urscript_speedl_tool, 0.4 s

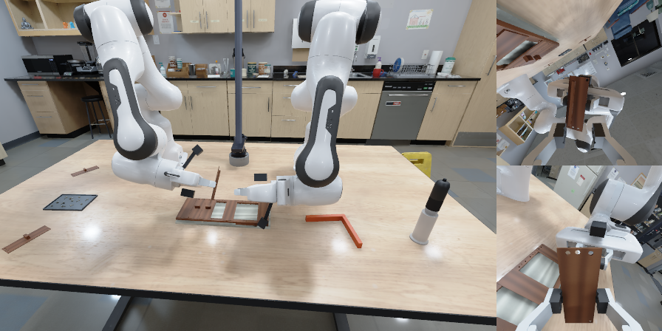R -115 376 603, 97 25 -1, 13 -55 -83, 37. L -29 388 578, -99 8 10, -13 -50 -86, 30. Camera 532, -1 46 89, 100 1 0

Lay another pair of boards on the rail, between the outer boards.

speedl(in_tool([-0.011, -0.048, 0.073, 0.96, -0.65, -0.47]), a=5) # right
rq_move(168) # right
speedl(in_tool([-0.010, 0.008, -0.185, 0.79, 0.79, 0.12]), a=5) # left
rq_move(161) # left
